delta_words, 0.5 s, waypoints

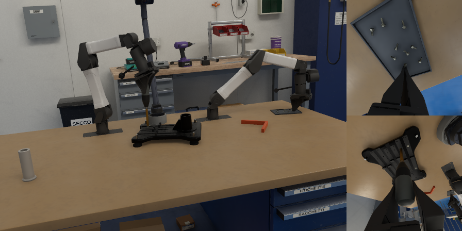R -151 274 1505, 37 92 -11, 28 0 96, 37. L 646 476 1752, 8 100 -5, 58 0 81, 1. Camera 1251, -2 26 97, 100 6 0

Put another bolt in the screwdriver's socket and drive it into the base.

R left 1 up 4 tipaway 0 close 10 L right 0 tipaway 0 close 1
